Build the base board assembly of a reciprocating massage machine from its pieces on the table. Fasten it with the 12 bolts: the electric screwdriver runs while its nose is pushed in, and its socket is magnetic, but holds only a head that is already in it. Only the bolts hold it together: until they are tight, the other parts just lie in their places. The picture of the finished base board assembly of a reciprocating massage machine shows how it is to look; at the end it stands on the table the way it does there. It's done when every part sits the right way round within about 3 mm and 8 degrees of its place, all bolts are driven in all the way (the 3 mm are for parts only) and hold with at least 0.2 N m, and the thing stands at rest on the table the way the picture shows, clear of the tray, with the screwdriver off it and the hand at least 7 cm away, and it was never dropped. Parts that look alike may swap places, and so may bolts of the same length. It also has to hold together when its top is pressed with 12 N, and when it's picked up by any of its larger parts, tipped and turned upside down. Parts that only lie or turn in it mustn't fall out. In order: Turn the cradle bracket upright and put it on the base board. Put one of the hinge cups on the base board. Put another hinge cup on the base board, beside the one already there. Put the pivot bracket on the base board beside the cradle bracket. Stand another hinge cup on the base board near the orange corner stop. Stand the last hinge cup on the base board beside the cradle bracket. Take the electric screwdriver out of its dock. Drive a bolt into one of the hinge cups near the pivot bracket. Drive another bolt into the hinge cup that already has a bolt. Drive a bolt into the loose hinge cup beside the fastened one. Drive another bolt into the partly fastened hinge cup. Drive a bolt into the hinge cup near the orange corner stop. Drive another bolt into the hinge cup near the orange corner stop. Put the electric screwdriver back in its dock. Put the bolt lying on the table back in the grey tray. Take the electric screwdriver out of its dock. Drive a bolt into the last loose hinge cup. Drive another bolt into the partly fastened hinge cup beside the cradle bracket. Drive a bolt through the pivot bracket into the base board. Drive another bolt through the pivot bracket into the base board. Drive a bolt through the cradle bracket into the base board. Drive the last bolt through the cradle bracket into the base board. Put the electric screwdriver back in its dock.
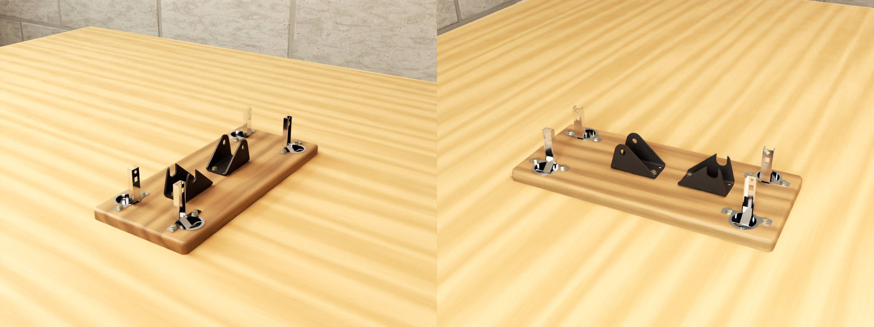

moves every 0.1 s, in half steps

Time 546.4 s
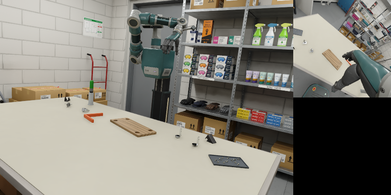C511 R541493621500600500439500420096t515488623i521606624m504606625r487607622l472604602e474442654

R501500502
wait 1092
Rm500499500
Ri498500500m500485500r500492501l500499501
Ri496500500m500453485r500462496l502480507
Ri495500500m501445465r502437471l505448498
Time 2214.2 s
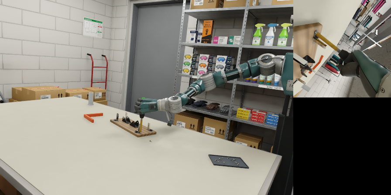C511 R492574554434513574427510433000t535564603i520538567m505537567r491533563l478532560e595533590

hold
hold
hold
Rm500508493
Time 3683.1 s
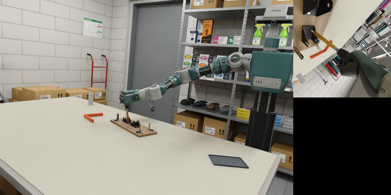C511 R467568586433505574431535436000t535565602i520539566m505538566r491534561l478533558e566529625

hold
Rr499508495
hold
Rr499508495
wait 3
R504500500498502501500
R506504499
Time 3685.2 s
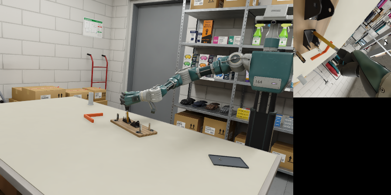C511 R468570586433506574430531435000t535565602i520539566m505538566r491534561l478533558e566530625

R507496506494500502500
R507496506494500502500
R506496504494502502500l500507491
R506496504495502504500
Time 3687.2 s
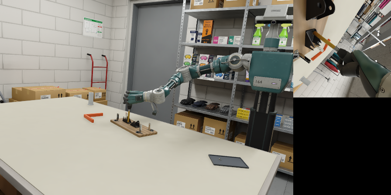C511 R472570591433510573428513432000t535565602i520539566m505538566r491534561l477533558e568526632

R506496504
R506498504496500502500
hold
hold
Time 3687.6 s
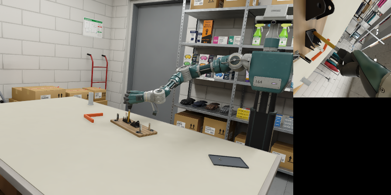C511 R473570592433510573428511432000t535565602i520539566m505538566r491534561l477533558e568526633

R503496501r498508496
hold
hold
Rl500507492
hold
hold
Rr500509496
hold
hold
Rr499508495
hold
hold
Rr499508494
Rl501507492
hold
hold
Ri500508491
Rr499508495
hold
hold
hold
Rl500507492
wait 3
Ri501507490
hold
hold
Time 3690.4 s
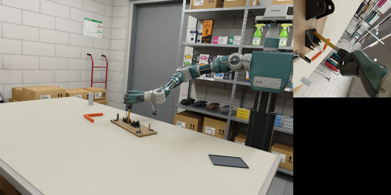C511 R473570592433510573428511432000t535565602i520539566m506538566r491534561l478533558e568526633

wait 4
Rm500508494
hold
R504498500
hold
R504500500
R504502500
R502504499500500500500r499508496
R502504499
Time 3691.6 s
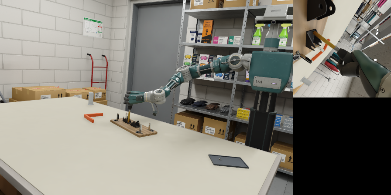C511 R473571592433510573428510432000t535565602i520539566m506538566r491534561l478533558e568526633

R504506498501500502500
R504508498503500501500
R504508498
R504508500m499507493
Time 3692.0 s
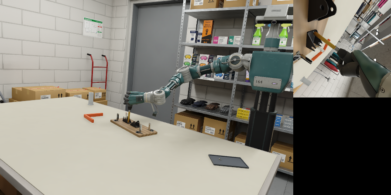C511 R473571592433509573428511432000t535565602i520539566m506538566r490534561l478533558e568527632

hold
R504508500
hold
hold
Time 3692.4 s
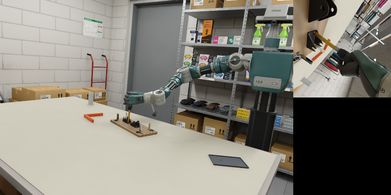C511 R473572592433510573428511432000t535565602i520539566m505538566r490534561l478533558e568527632

hold
R504508500i500508491
hold
hold
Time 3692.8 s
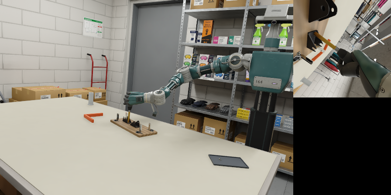C511 R473572592433510573428511432000t535565602i520539566m505538566r490534561l478533558e568527632

Rm500508494
hold
R504508500
hold
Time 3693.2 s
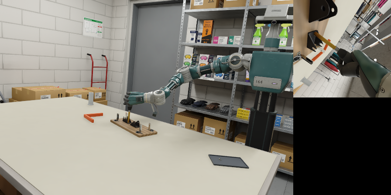C511 R473572592433510573428511432000t535565602i520539566m505538566r490534561l478533558e568527632

hold
Ri501507491l500507491
R504508500m501507493
hold
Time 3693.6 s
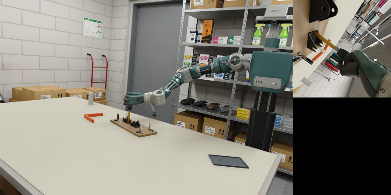C511 R473572592433510573428511432000t535565602i520539566m505538566r490534561l477533558e568527632

hold
R504508500
hold
hold
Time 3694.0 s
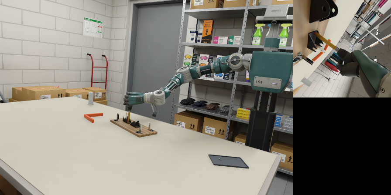C511 R473572592433510573428511432000t535565602i520539566m506538566r490534561l477533558e568528632

Rm499508493
hold
hold
hold
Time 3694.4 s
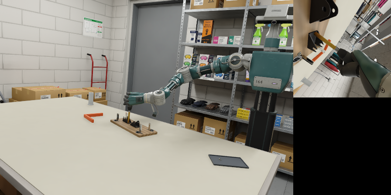C511 R473572592433510573428511432000t535565602i520539566m505538566r490534561l477533558e568528632

Ri501507490
hold
hold
R504508500r500508495
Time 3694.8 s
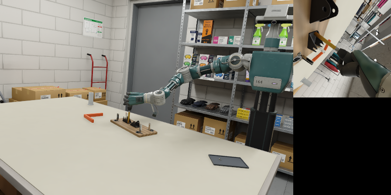C511 R473572592432510573428511432000t535565602i520539566m505538566r490534561l477533558e568527632

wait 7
Rr499508496
Ri500508491
Rm500508494
hold
hold
hold
Rr498508495
hold
hold
hold
Rm500507493l501507491
hold
hold
Rr500509496
hold
hold
hold
Ri501507490
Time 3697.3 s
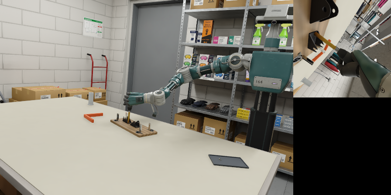C511 R473573592433510573428511432000t535565602i520539566m506538566r491535562l478533558e568528632

Rr499508495
hold
Rl500507492
hold
hold
hold
hold
hold
Rm500508494
hold
hold
hold
hold
hold
hold
hold
Rr498508496
hold
hold
hold
Ri500508491
hold
Rr500508495
hold
Rr500508494
Ri501508491
hold
Rm500507493
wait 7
Rm499508493
hold
hold
hold
hold
Rr498508496
hold
hold
Rm500508494
hold
Rr500508495
hold
hold
hold
Ri501507490
Rr499508495
Rm500507493
R504504500
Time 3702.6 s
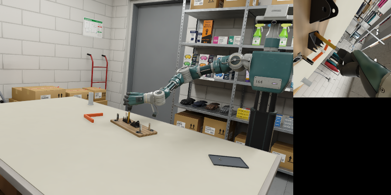C511 R473573592433510573428511432000t535565602i520539566m505538566r491534561l478533558e568528632

R504502500
R506500498503500503500
R508496494504500505500
R514492487511500511500
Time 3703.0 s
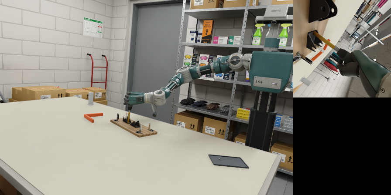C511 R473571591432508573427511432000t535565602i520539566m505538566r491534561l478533558e568528632

R523492477518500516500
R530492472523500523500
R534492468526500526500
R533494466526500526500
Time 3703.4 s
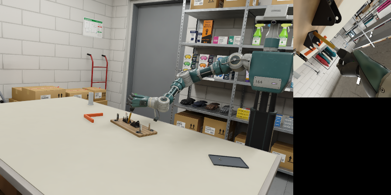C511 R478569586432487573426510433000t535565602i520539566m505538566r491534561l478533558e569534629

R531494470523500523500
R523484477516500517500i500508491m500508494
R514468487508500509500
R508452492503498501500
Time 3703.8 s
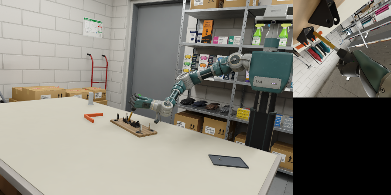C511 R483564580435470569425510434000t535565602i520539566m506538566r491534561l478533558e570538626

R504444494498496494500e487460516
R508448477493492490500
R515460453489486483500
R523472432484480478500
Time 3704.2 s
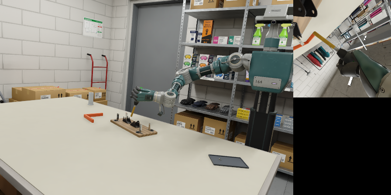C511 R484555573427481565432513428000t535565602i520539566m506538566r491534561l478533558e568530629

R526476417482478477500
R526482413482476477500
R526490413480476478500
R524502429483480481500
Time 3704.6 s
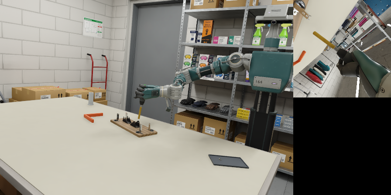C511 R489554554415502553448512415000t535565602i520539566m506538566r491534561l478533558e567531626

R518516449487484486500
R510530472490490491500m500507493
R503544492
R501550502497498499500
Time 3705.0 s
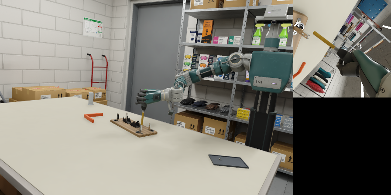C511 R490560548412509547454510412000t535565602i520539566m506538566r491534561l478533558e567534624

R501548502499496498500e505512496
R503538501
R503526501
R503514501497500499500
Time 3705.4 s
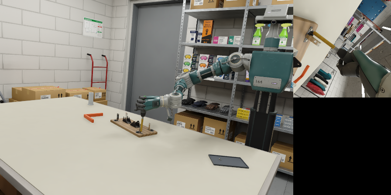C511 R490570549412510546455510411000t535565602i520539566m506538566r491534561l478533558e568537623

R503504501
hold
hold
hold
Ri501507490
hold
Rr499509496
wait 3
Rm499508494
hold
hold
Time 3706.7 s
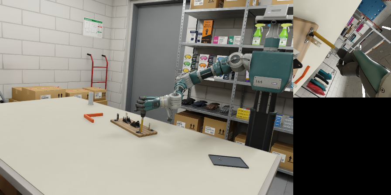C511 R490570549412510546455510411000t535565602i520539566m505538566r491534561l478533558e569538623

hold
hold
hold
hold
hold
hold
Rm500507493
hold
hold
hold
hold
Rr498508496
hold
Ri500508491
hold
hold
Rr499508495
hold
hold
Rr500508496
hold
hold
hold
hold
hold
hold
Ri501507490m500508494
hold
hold
hold
hold
Rr498508496
hold
hold
hold
hold
hold
Rm500507493
Rr499508496
hold
hold
Ri500508490r500508495
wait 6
Rr499509496
hold
hold
hold
hold
Rm499508494
Rr498508496
hold
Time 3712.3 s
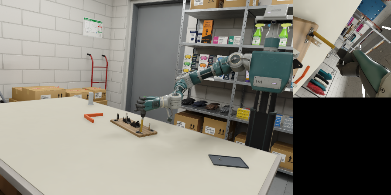C511 R490570549412510546455510411000t535565602i520539566m505538566r491534561l478533558e569538623

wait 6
Rm500507493
Rr500509496
hold
hold
Ri501507490
hold
hold
hold
hold
Rr498508496
hold
hold
hold
Ri501508491m500508494
hold
Rr499508495
hold
hold
hold
hold
hold
Ri500507490
Rm500507493
Rr500509496
hold
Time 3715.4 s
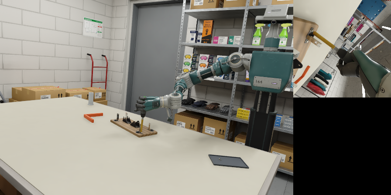C511 R490570549412510546455510411000t535565602i520539566m505538566r491534561l478533558e569538623

hold
hold
hold
hold
hold
Rr498508496
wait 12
Rr500508496
hold
hold
Rm499508494
hold
hold
hold
Rr499508496
hold
hold
Rr498508496
hold
Ri501508491m500507493
hold
hold
hold
hold
hold
Rr500508496
hold
hold
hold
hold
hold
hold
hold
R504498500i500507490
R506500499r498508495
R506502499
R506502499m500508494
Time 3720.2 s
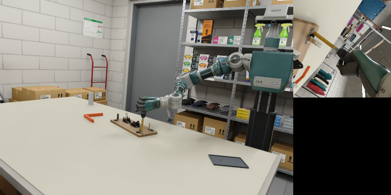C511 R490571549412510546455510411000t535565602i520539566m505538566r490534561l478533558e569538623

R504500500
hold
hold
hold
Rr499509496
hold
hold
hold
hold
Rm500507493
Rr500509496
hold
hold
hold
hold
hold
Rr498508496
hold
hold
hold
hold
Ri501508491
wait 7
Rr500508495
hold
hold
hold
hold
hold
Rm499508494
Rr498509496
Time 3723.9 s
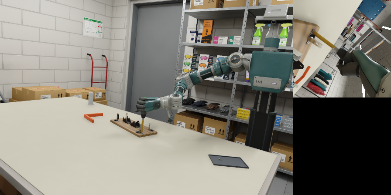C511 R491571549412510546455510411000t535565602i520539566m506538566r491534561l478533558e569538623

R503498501
Rl501507493
R504498500
R504498500i500507490
R504500498
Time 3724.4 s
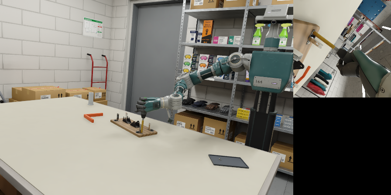C511 R491571549412510546455510411000t535565602i520539567m505538566r490535561l478533558e569538623

R502502499l500507492
R503502501500500500500m500507493
R504502500
R504502500503500501500
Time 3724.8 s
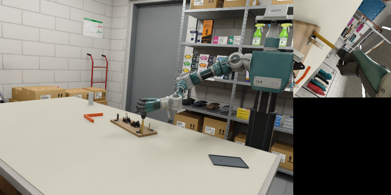C511 R491572548412510546455510411000t535565602i520539566m505538566r490535561l478533558e569539623

R504504498
hold
R503506501r500508495
hold
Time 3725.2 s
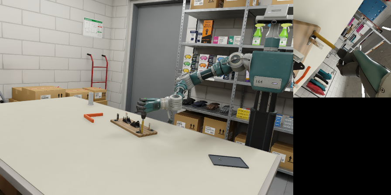C511 R491572548412509546455511411000t535565602i520539566m505538566r490535561l478533558e569539622

R504506500
R504506500
Rl500507491
R504506500m501507493
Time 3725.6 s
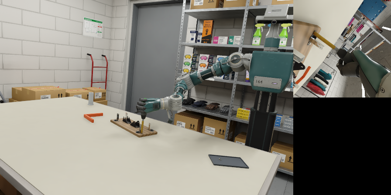C511 R491572548412510546455510411000t535565602i520539566m505538566r491534561l478533558e569539622

hold
R504508500
Ri501507490r499508495
hold
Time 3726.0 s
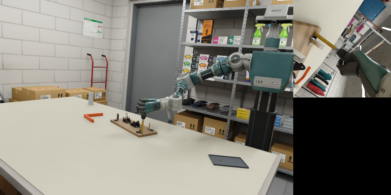C511 R491573548411510545455511411000t535565602i520539566m506538566r491534561l477533558e569539622

Rl500507492
R505508502m499508493
hold
R504508500
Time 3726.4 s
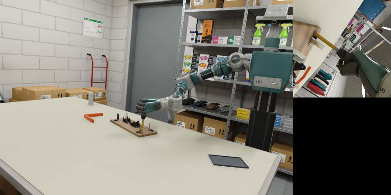C511 R491573548412510546455510411000t535565602i520539566m505538566r491534561l477533558e569539622

Rr498509496
Rm500508494
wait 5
Rr499509496
hold
hold
hold
hold
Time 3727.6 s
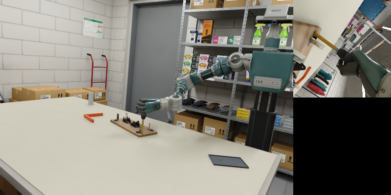C511 R491573548412510546455510411000t535565602i520539566m505538566r490534561l477533558e569539622

Rr500509496
hold
hold
hold
